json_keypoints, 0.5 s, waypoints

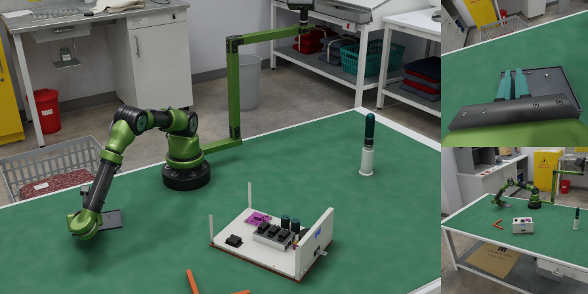R 81 -377 32, -89 16 -42, 18 98 0, 10. Camera 1417 -569 905, -79 40 -46, 47 88 -4
{"arm": {"points": [187.6, -396.3, 82.6, 78.0, -391.7, 31.7, 83.4, -362.2, 31.7]}}

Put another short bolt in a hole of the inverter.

{"arm": {"points": [184.6, -396.4, 75.8, 75.0, -391.4, 24.9, 80.4, -361.9, 24.9]}}
